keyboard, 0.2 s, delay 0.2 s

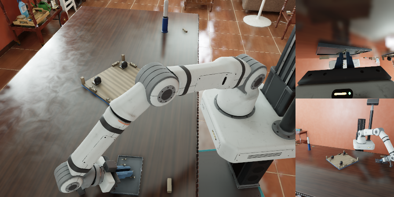R -70 758 428, 71 58 40, -49 0 87, 10. Base. Camera 776, 0 68 73, 100 0 0

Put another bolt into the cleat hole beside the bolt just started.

> x6
